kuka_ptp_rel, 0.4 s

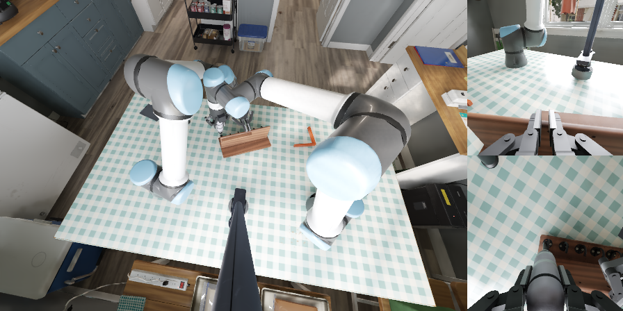R joints 50 23 87 111 91 16, 374 153 181, 2 1 -100, 55 -83 0, 36. L joints 16 31 92 63 48 21, 405 12 141, -80 -47 -37, -50 86 -1, 10. Camera -100 9 842, 42 6 -91, 15 -99 0

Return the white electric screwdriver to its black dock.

R: PTP_REL {A1 -0.04, A2 -1.55, A3 -3.45, A4 -4.99, A5 0.00, A6 -0.04}
R: GRIP(26.3)
